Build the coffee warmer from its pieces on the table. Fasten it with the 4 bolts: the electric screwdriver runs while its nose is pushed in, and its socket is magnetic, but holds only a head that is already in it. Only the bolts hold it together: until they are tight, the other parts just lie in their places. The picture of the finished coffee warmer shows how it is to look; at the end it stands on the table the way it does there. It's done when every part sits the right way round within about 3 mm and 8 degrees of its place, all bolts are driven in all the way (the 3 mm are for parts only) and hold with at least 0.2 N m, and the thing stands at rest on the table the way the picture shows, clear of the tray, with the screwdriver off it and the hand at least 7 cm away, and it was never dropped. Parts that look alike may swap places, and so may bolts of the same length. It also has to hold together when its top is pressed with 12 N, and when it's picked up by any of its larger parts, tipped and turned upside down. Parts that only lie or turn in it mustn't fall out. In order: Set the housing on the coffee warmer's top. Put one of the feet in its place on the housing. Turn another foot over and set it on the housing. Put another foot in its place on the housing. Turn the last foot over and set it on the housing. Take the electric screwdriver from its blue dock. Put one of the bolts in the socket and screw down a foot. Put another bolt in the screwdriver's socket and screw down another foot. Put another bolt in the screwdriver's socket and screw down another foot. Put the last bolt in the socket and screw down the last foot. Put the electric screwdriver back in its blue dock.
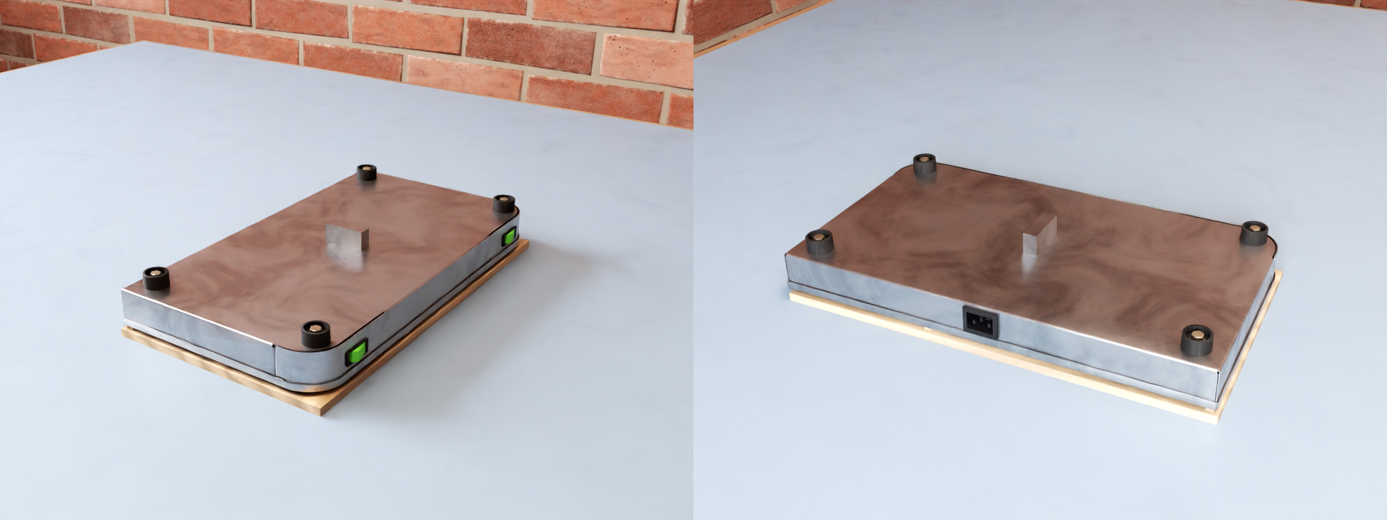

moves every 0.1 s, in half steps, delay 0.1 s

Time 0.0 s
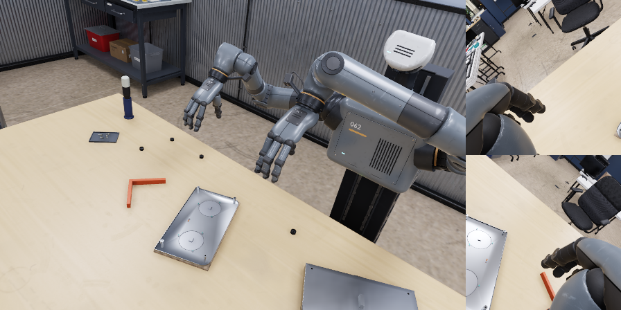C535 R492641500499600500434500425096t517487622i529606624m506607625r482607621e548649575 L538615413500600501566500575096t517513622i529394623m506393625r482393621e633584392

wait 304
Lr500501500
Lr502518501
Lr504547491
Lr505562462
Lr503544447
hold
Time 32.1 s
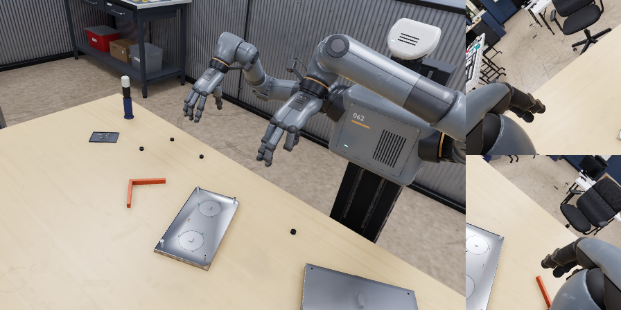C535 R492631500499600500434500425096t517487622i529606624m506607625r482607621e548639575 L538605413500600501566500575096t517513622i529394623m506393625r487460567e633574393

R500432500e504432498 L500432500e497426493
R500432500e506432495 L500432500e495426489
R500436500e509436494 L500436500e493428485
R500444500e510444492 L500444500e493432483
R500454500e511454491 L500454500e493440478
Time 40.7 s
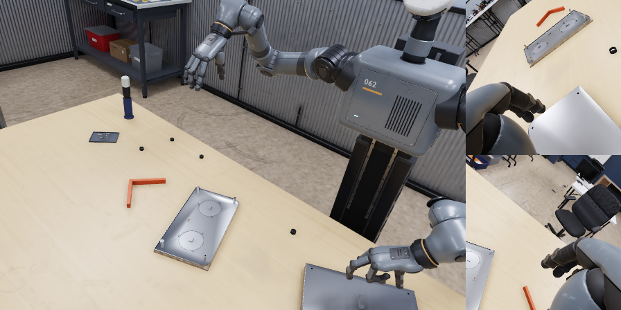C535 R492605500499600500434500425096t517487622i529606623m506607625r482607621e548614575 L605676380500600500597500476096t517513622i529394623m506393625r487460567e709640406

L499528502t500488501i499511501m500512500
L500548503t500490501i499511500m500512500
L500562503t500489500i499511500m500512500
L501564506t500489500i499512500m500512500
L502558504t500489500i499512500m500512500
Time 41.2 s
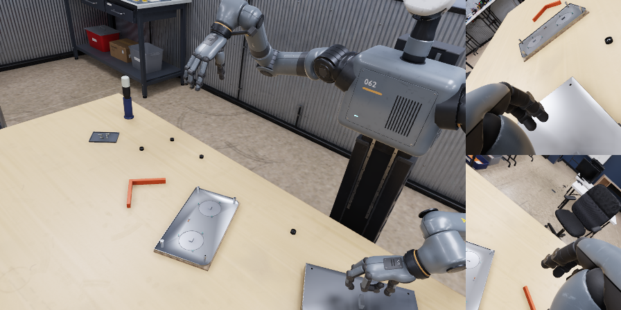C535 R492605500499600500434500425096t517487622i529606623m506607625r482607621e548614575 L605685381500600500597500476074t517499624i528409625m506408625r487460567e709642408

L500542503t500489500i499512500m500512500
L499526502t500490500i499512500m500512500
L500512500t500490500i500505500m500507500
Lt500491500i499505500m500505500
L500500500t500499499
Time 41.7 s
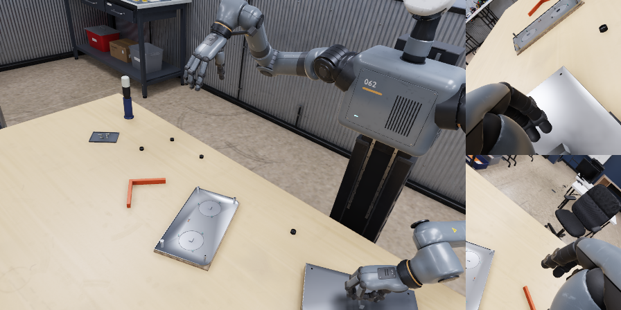C535 R492605500499600500434500425096t517487622i529606623m506607625r482607621e548614575 L605696381500600500597500476038t517481624i526427625m506427625r487460567e709644410

Lt501487497i499511498m500509498r500500498
Lt502475492i499515496m500515495r500500497
Lt502474492i499513496m500514495r500500497
Lt499509503i501493502m500494502r500500501
hold
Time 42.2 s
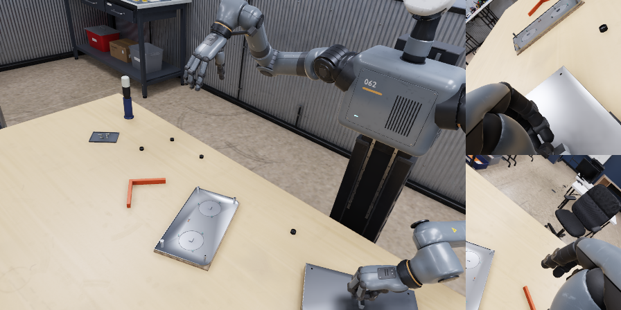C535 R492605500499600500434500425096t517487622i529606623m506607625r482607621e548614575 L605696381500600500597500476000t519456617i525442621m506442620r487460564e709644410

hold
Lr500500501
hold
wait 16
L500502500
L499506502
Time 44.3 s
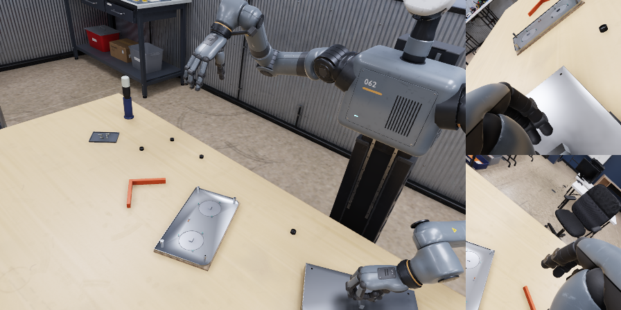C535 R492605500499600500434500425096t517487622i529606623m506607625r482607621e548614575 L605696381500600500597500476030t517477624i526430625m506430624r487460567e709644410

L499508502
L499508502
L499508502
L500508500
L500508500
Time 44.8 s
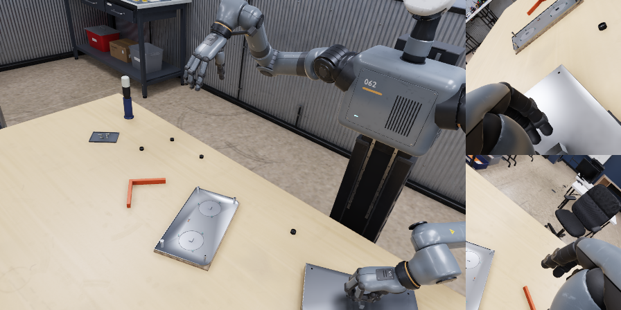C535 R492605500499600500434500425096t517487622i529606623m506607625r482607621e548614575 L605697382500600500597500476030t517477624i526430625m506430624r487460567e708644411

L500510500
L498510499
L498510499
L500508500
L502508501
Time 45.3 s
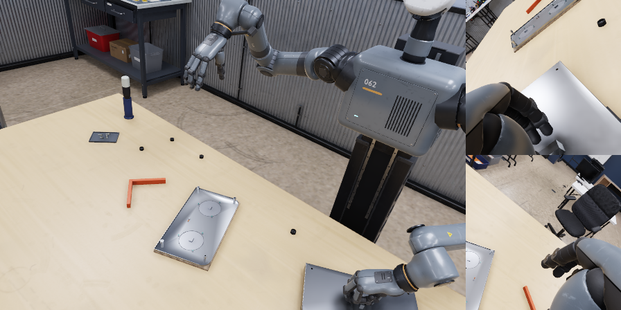C535 R492605500499600500434500425096t517487622i529606623m506607625r482607621e548614575 L605700381500600500597500476030t517477624i526430625m506430624r487460567e708645411

L502508501
L500510500
L500500500
Li500499500
hold
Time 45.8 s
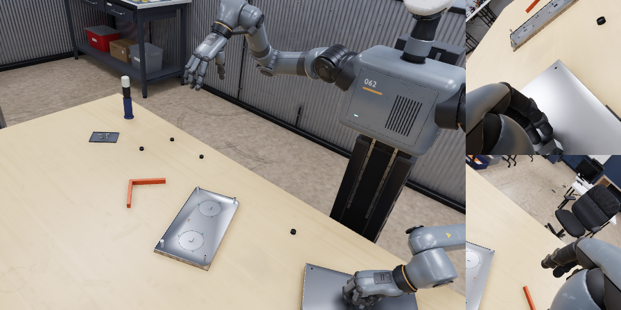C535 R492605500499600500434500425096t517487622i529606623m506607625r482607621e548614575 L605701382500600500597500476030t517477624i526431625m506430624r487460567e707645411

hold
hold
hold
hold
Lt500499499
L500502500t500495500i500504500m500503500
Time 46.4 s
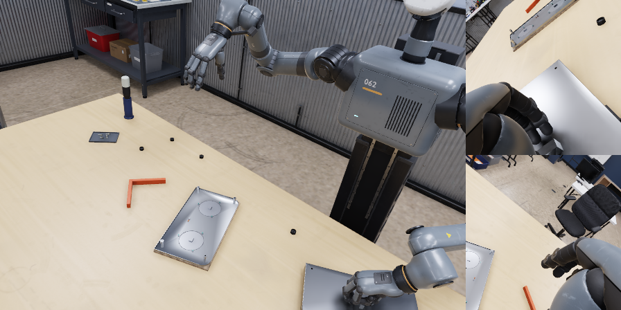C535 R492605500499600500434500425096t517487622i529606623m506607625r482607621e548614575 L605701381500600500597500476031t517477624i526430625m506430624r487460567e708645411

Lt500494500i499506500m500505500
hold
L500498500t500495500i499506500m500505500
L500502500t500495500i499506500m500505500
Lt500495500i499506500m500505500
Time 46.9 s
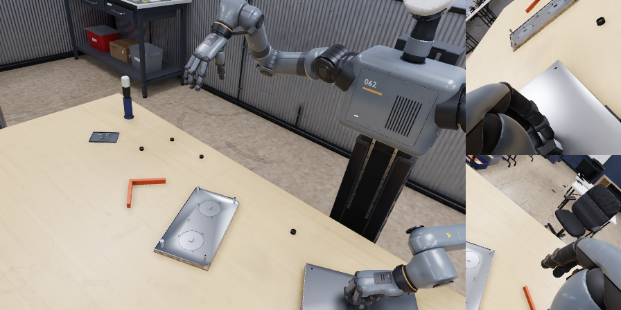C535 R492605500499600500434500425096t517487622i529606623m506607625r482607621e548614575 L605701381500600500597500476017t517470624i525437625m506436625r487460567e708645411

Lt500495500i499506500m500505500
Lt500494500i499506500m500505500
Lt500498499i499507499m500505500
L500500500i500502499m500505500
Lt500495499i500504499m500501500
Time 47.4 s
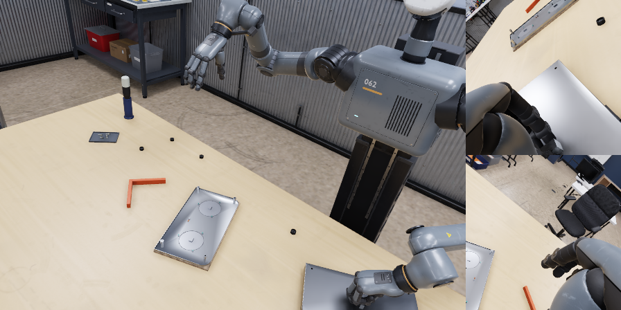C535 R492605500499600500434500425096t517487622i529606623m506607625r482607621e548614575 L605701381500600500597500476008t517468625i524444626m506443625r487460567e708645411

Lt502479493i499510496m500506496r500500498
Lt504466486i499517493m500512492r500500497
Lt506460480i498521490m500517490
Lr500500497
Li498522490r500500497
Lr500500497
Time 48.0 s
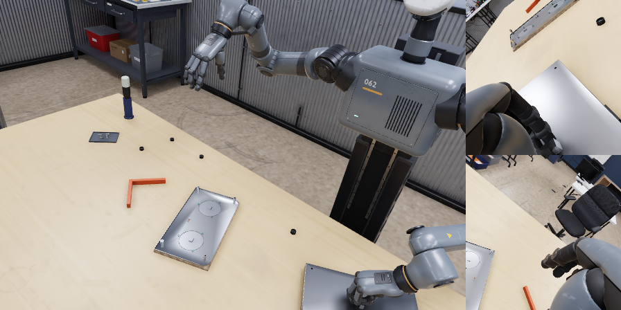C535 R492605500499600500434500425096t517487622i529606623m506607625r482607621e548614575 L605701381500600500597500476004t516465624i524445625m506445624r487460563e708645411

L498492499r500500497
L498482499
L498464499r500499497
L500450503i498522489m500517490
L500442503
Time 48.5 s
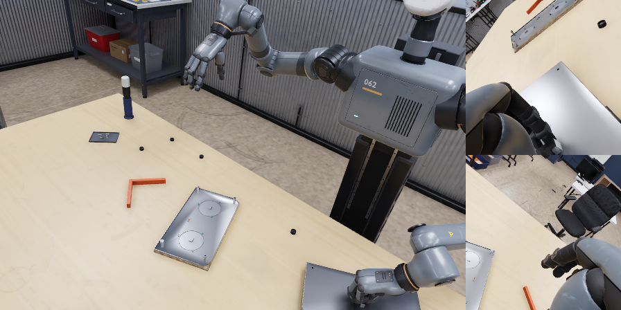C535 R492605500499600500434500425096t517487622i529606623m506607625r482607621e548614575 L605698381500600500597500476004t516465624i524445625m506444624r487459559e708644410

L502438501r500499499
L500436500
L500438500r500499499
L500450500
L499464502
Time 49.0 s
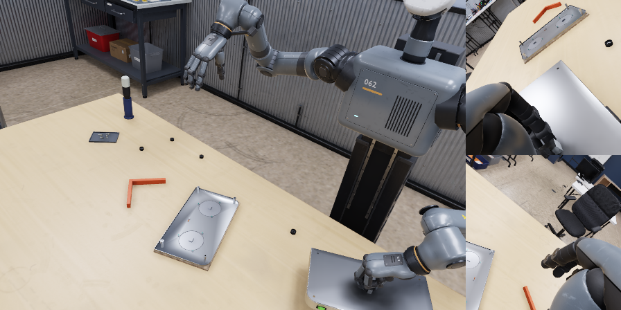C535 R492605500499600500434500425096t517487622i529606623m506607625r482607621e548614575 L605684382500600500597500476004t516465624i524445625m506444624r487458557e710640407

L500480500
Lt507462481
hold
hold
hold
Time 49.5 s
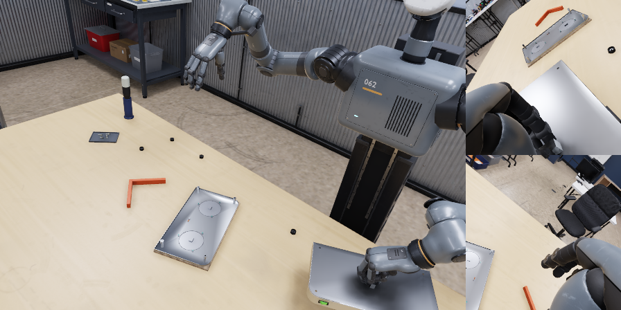C535 R492605500499600500434500425096t517487622i529606623m506607625r482607621e548614575 L605678381500600500597500476004t516465624i524445625m506444624r486458556e710639406

Lt508462481
hold
hold
hold
hold
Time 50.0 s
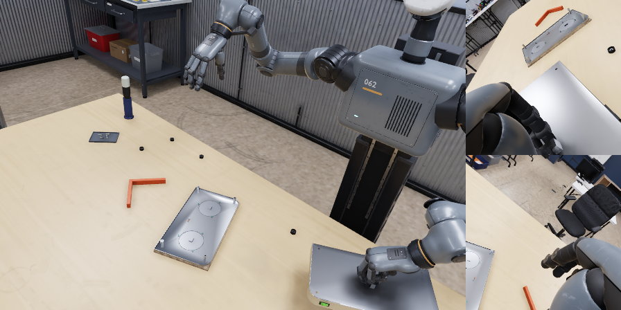C535 R492605500499600500434500425096t517487622i529606623m506607625r482607621e548614575 L605678381500600500597500476004t516465624i524445625m506444624r486458556e710639406

Lt507463481
hold
hold
hold
hold
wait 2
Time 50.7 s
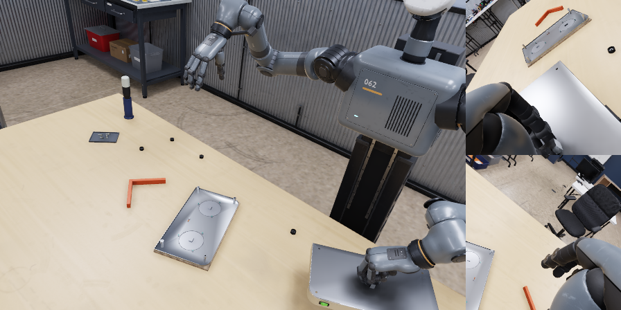C535 R492605500499600500434500425096t517487622i529606623m506607625r482607621e548614575 L605678381500600500597500476004t516465624i524445625m506444624r486458556e710639406

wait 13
R500500503 L499496502 B500500497
R501500513500502500500 L492496504500502500500 B500500489
R502500528500506500500 L480496508500506500500 B500500477
R502500546500508500500 L468496514500508500500 B500500464
R504500554500510500500 L463494518498510499500 B500500454
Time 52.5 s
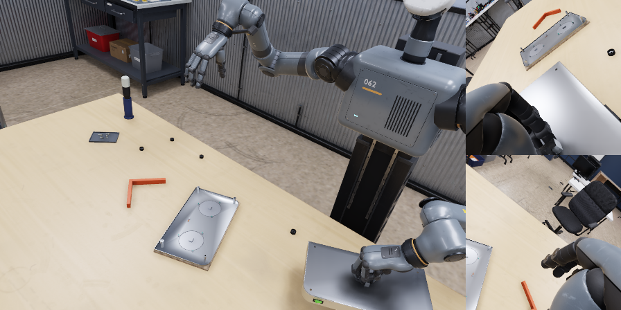C535 R492605506499600500431500428096t517487622i529606623m506607625r482607621e551615578 L600678383500600500596500471004t516465624i524445625m506444624r486458556e706640403

R505500552500510500500 L463494521498510499500 B500500446
R509500546500508500500 L467496519500508500500 B500500440
R511500540500506500500 L474498516500506500500e471512499 B500500433
R513500534500506500500 L480496515499506502500m500518489 B500500428
R511500530500506500500 L483494517499506502500i498523489 B500500423
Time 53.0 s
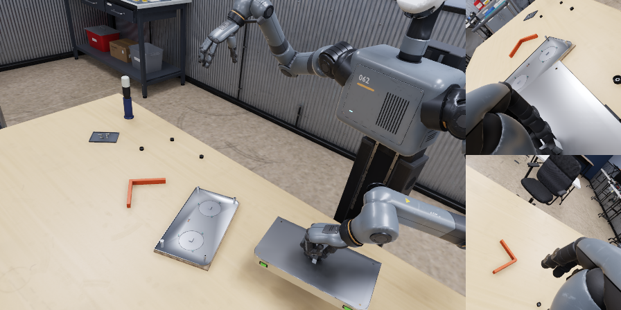C535 R501605549499600500413499450096t517487622i529606623m506607625r482607621e576620595 L570678400501600500584499445004t516465624i524445625m506444624r486458556e676642391

R512498525500506500500 L484494516500506500500 B500500420
R511500520 L489496512500504500500 B500500418
R509500511 L494496508 B500500418
B500500421
R500498497 L504496498 B500500424
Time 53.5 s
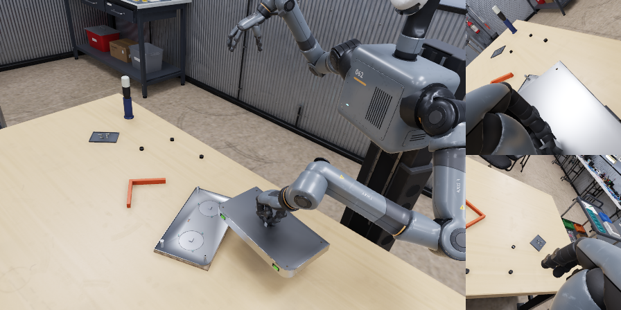C535 R526605593499600500402499481096t517487622i529606623m506607625r482607621e611622610 L542678430500600500561500421004t516465624i524445625m506444624r486458556e640643387

R494498491 L506496492 B500500429
R488500486500498500500 L508496486500496500500 B500500435
R481500482500494500500 L509496480500494500500 B500500443
R476498478500494500500 L510496475500494500500 B500500452
R471498475500494500500 L511496471500494500500 B500500461
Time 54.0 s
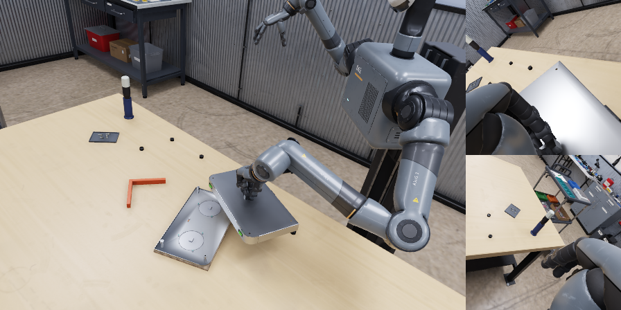C535 R552605617499600501400499505096t517487622i529606623m506607625r482607621e639621615 L530678455500600500541500409004t516465624i524445625m506444624r486458556e614643390

R467498474500492500500 L513498468500492500500 B500500471
R465500473500490500500 L512498465500490500500 B500500481
R462500471500490500500 L514496463500490500500t508463481
R462498471500492500500 L514496463500492500500
R468498475500494500500 L512498469500494500500
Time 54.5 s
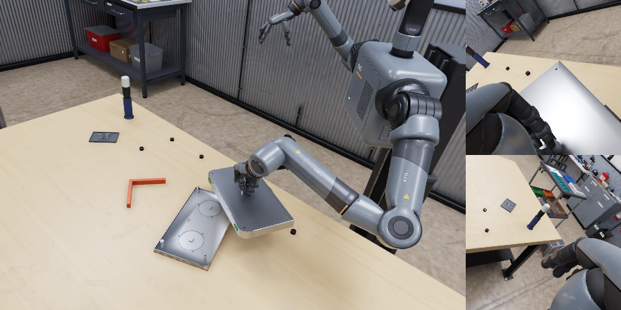C535 R555605619500600500400500507096t517487622i529606623m506607625r482607621e646617618 L529678457500600500539500408004t517465624i524445625m506444624r486458556e612641389

R482500485500494503500 L507498480500494500500
R493500493 L503496492m500517490
R498500499
R502500501
hold
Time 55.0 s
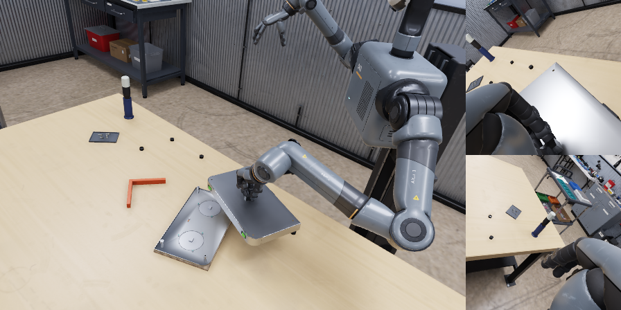C535 R549605615499600501400499502096t517487622i529606623m506607625r482607621e642614620 L531678452500600500543500410004t517465624i524445625m506445624r486458556e616640387

hold
Lt506463482
hold
hold
hold
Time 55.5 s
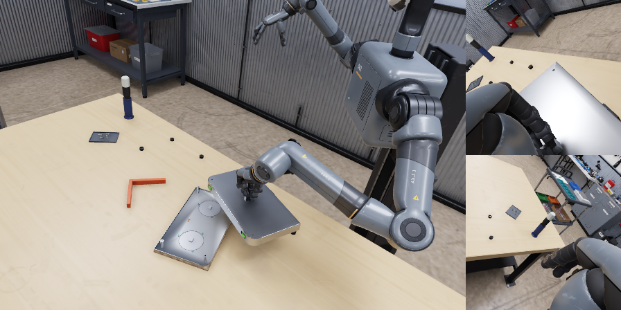C535 R549605615499600501400499502096t517487622i529606623m506607625r482607621e643615620 L530678452501600500543500410004t517465624i524445625m506445624r486458556e616640387

hold
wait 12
Li498523488
hold
hold
hold
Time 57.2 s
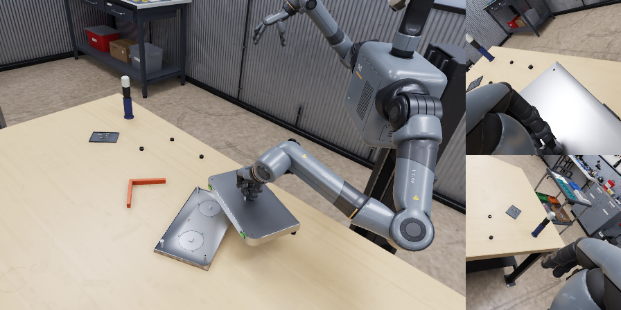C535 R549605615499600501400499502096t517487622i529606623m506607625r482607621e643615620 L530678453500600500543500410004t517465624i524445625m506445624r486458556e616640387

hold
L498496499500494500500
L494498498500484500500
L491500499500474500500
L488500496500466500500
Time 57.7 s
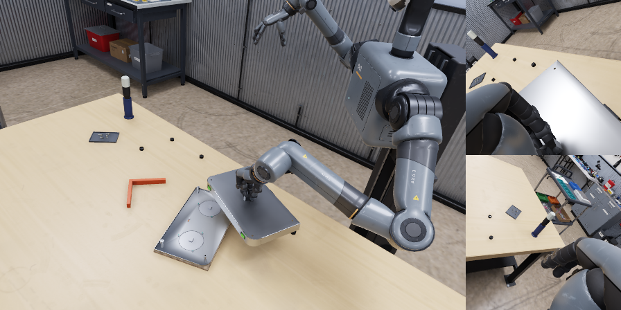C535 R549605615499600501400499502096t517487622i529606623m506607625r482607621e643615620 L530678452501600500548500412004t517465624i524445625m506445624r486458556e617640388

L486500495500462503500
L486502495500462503500
L485502497499462502500
L485502497500462500500
L485502497500462500500
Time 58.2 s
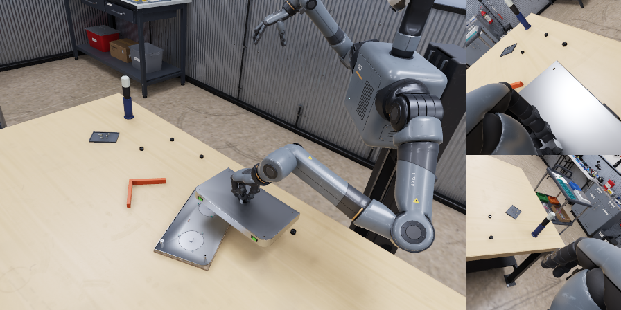C535 R550605615499600501400499502096t517487622i529606623m506607625r482607621e643615620 L526679451500600500574500433004t517465624i524445625m506445624r486458556e621645392

L486502495499462502500
L486500495499462502500
L486500495500462500500
L485500497500462500500
L485502497499462502500t506463482
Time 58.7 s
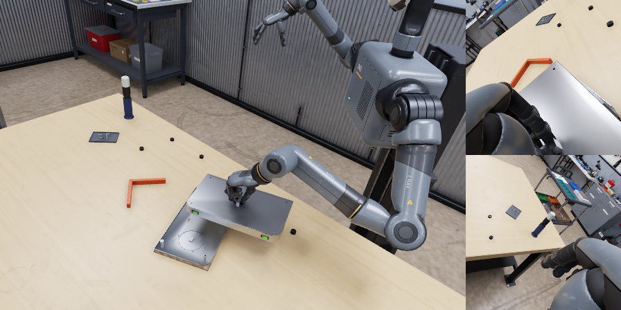C535 R549605615499600501400499502096t517487622i529606623m506607625r482607621e643615620 L522681450500600500592500460004t517465624i524445625m506445624r486458556e622651400

L487502498499462502500
L488502496499462502500
L486500495499462502500
L485502497500462500500
L485502497500462500500
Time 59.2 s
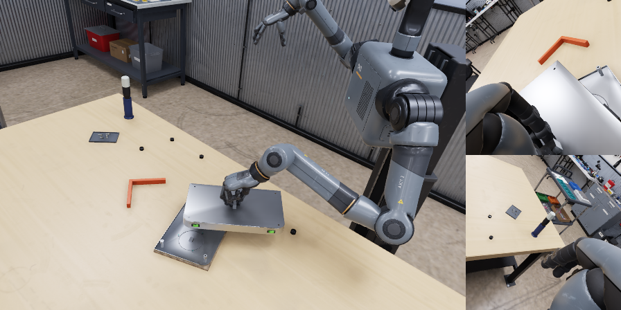C535 R550605615499600501400499502096t517487622i529606623m506607625r482607621e643615620 L518682448499600500600501499004t517465624i524445625m506445624r486458556e621657409

L486502495499462502500
L486500495499462502500
L487500498500462500500
L485500497500462500500
L486500495499462502500
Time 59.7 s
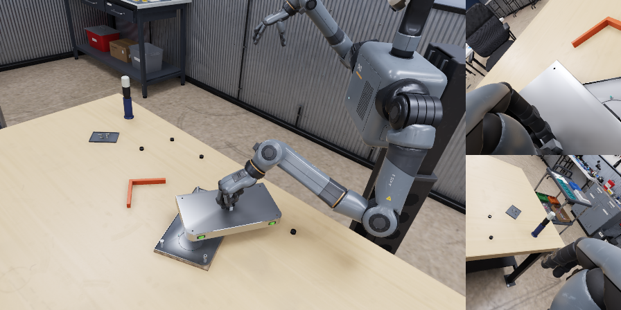C535 R550605615499600501400499502096t517487622i529606623m506607625r482607621e643615620 L514684447499600500594501534004t517465624i524445625m506445624r486458556e617660420

L486502495497462500500
L485502497498462499500
L485502497500462500500
L486500495499462502500e463494511
L486500495499462502500e458490500
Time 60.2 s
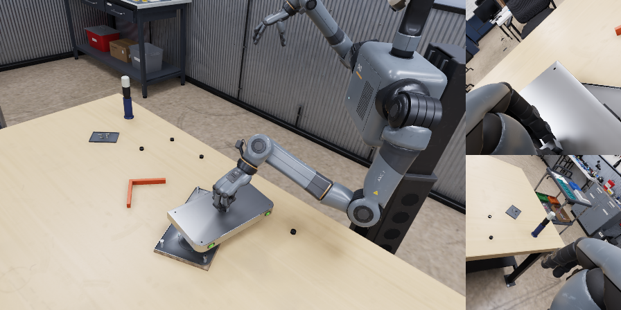C535 R549605615499600501400499502096t517487622i529606623m506607625r482607621e643615620 L510685446499600499576501565004t517465624i524445625m506445624r486458556e610662430

L485502494500462500500e455488498
L486502495500464500500
L486500495498464499500e462492522
L488500496500464500500
L488500496500466500500
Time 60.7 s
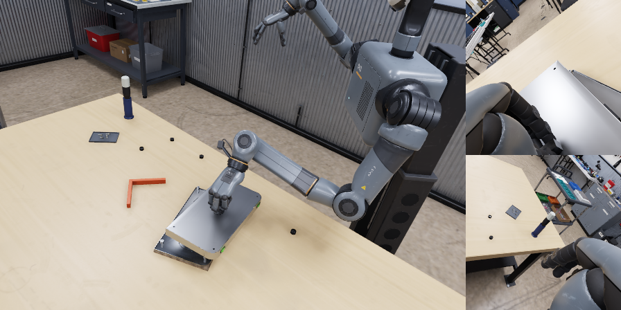C535 R549605615499600501400499502096t517487622i529606623m506607625r482607621e643615620 L506687445499600498549502587004t517465624i524445625m506445624r486458556e600659432

L491500496500472500500
L494498498500482500500
L498498499500490500500
hold
hold
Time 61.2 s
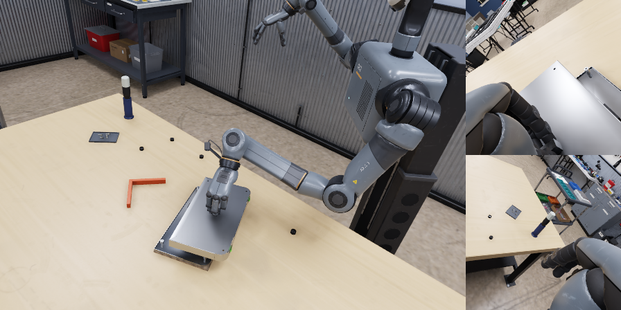C535 R549605615499600501400499502096t517487622i529606623m506607625r482607621e643615620 L504687444500600498528502596004t517465624i524445625m506445624r486458556e594658438

hold
hold
hold
hold
hold
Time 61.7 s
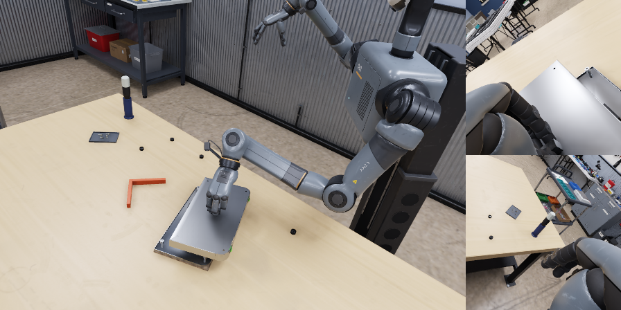C535 R549605615499600501400499502096t517487622i529606623m506607625r482607621e643615620 L504687444500600498528502596004t517465624i524445625m506445624r486458556e594658438

hold
hold
hold
hold
hold
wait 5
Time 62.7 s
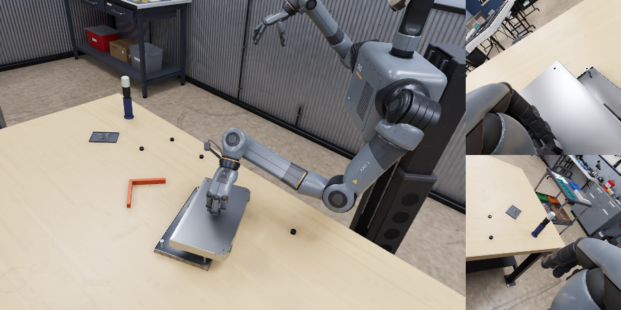C535 R549605615499600501400499502096t517487622i529606623m506607625r482607621e643615620 L504687444500600498528502596004t517465624i524445625m506445624r486458556e594658438

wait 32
L489496505500502497500
L475498512501504496500
L464500516502506494500
L459502517502508494500
L465508515502506494500
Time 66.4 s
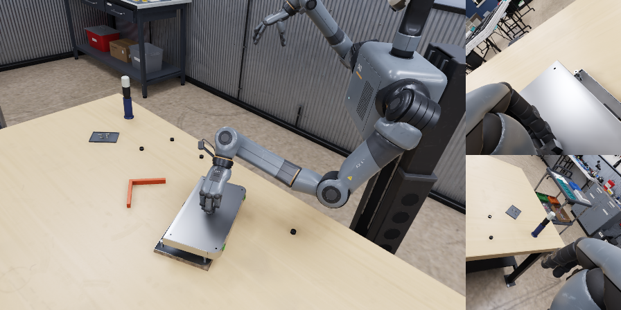C535 R549605615499600501400499502096t517487622i529606623m506607625r482607621e643615620 L499688446503600498531501595004t517465624i524445625m506445624r486458556e589656440

L480518511502504497500
L492522504
L499522502
L502514501500500500500
hold
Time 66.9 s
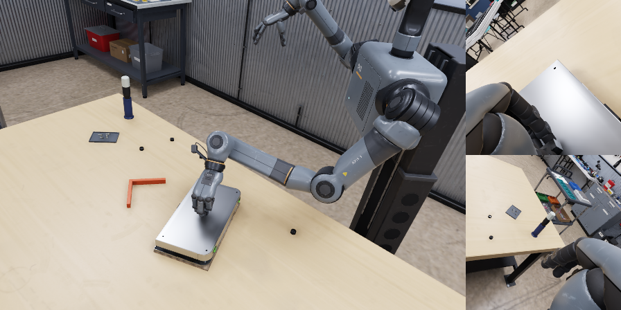C535 R549605615499600501400499502096t517487622i529606623m506607625r482607621e643615620 L494693448505600500534498594004t517465624i524445625m506445624r486458556e585653442

hold
hold
L501496498
hold
hold
hold
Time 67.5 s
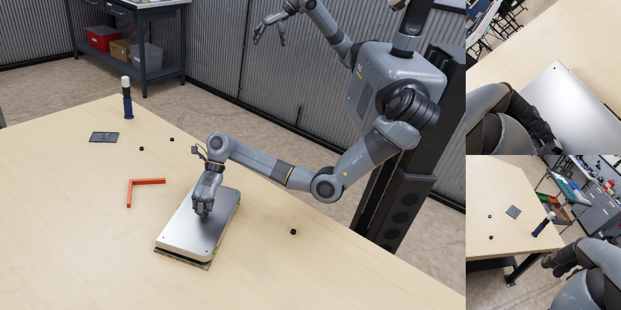C535 R549605615499600501400499502096t517487622i529606623m506607625r482607621e643615620 L494694448506600500534498594004t517465624i524445625m506445624r486458556e585653442

hold
hold
hold
hold
hold
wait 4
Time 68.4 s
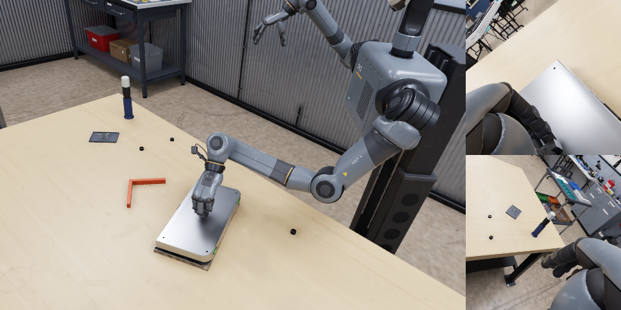C535 R549605615499600501400499502096t517487622i529606623m506607625r482607621e643615620 L494695448506600500534498594004t517465624i524445625m506445624r486458556e585653442

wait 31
L501498498
L501500498
L502502497
L501502498500502500500
L503504500
L503504500
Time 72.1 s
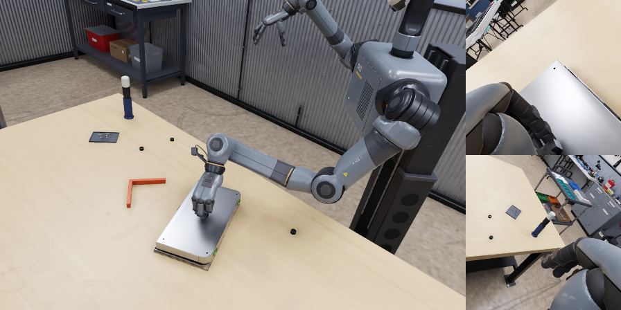C535 R549605615499600501400499502096t517487622i529606623m506607625r482607621e643615620 L494696448506600500534498594004t517465624i524445625m506445624r486458556e586654442

L503504500
L500502500
L500504500
L500496500
hold
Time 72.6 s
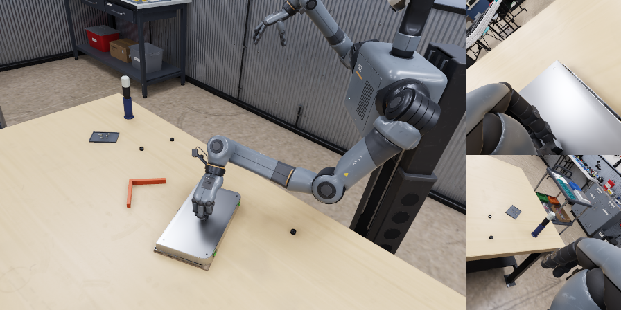C535 R550605615499600501400499502096t517487622i529606623m506607625r482607621e643615620 L494697448505600499535499594004t517465624i524445625m506445624r486458556e586654442

hold
hold
hold
hold
hold
L498496499
